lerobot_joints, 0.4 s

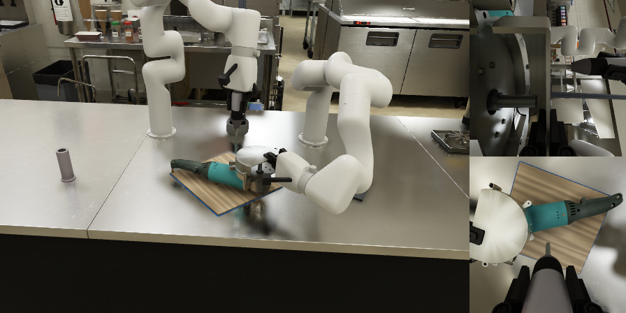R joints 39 -3 11 115 -11 67 85, 385 9 270, 17 -9 -98, -50 -87 -1, 38. L joints -6 62 12 70 46 121 -49, 490 125 136, -77 -63 1, 1 1 100, 2. Camera 1468 48 674, -88 -3 -48, -5 100 3
{"right_j1.pos": 39.4, "right_j2.pos": -3.3, "right_j3.pos": 11.5, "right_j4.pos": 114.6, "right_j5.pos": -11.2, "right_j6.pos": 66.7, "right_j7.pos": 84.9, "right_grip.pos": 42, "left_j1.pos": -6.0, "left_j2.pos": 62.4, "left_j3.pos": 11.8, "left_j4.pos": 69.9, "left_j5.pos": 46.1, "left_j6.pos": 120.9, "left_j7.pos": -49.3, "left_grip.pos": 3}

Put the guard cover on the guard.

{"right_j1.pos": 39.4, "right_j2.pos": -3.3, "right_j3.pos": 11.5, "right_j4.pos": 114.5, "right_j5.pos": -11.1, "right_j6.pos": 66.9, "right_j7.pos": 84.9, "right_grip.pos": 0, "left_j1.pos": -6.0, "left_j2.pos": 63.1, "left_j3.pos": 11.8, "left_j4.pos": 69.5, "left_j5.pos": 45.9, "left_j6.pos": 120.8, "left_j7.pos": -49.6, "left_grip.pos": 0}
